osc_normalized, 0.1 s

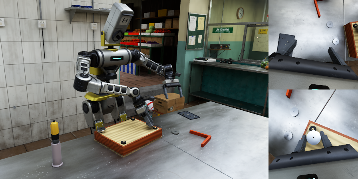R 507 -78 90, 40 30 -87, 60 -80 -1, 47. L 439 247 175, 47 -17 -87, -34 -94 0, 110. Base. Camera 1261 -963 587, -69 68 -25, 70 71 2

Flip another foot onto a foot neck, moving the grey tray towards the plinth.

[0.042, 0.029, -0.011, 0.000, 0.000, 0.000, 0.33, 0.000, 0.000, 0.000, 0.000, 0.000, 0.000, -1.00, 0.000, 0.000, 0.000]
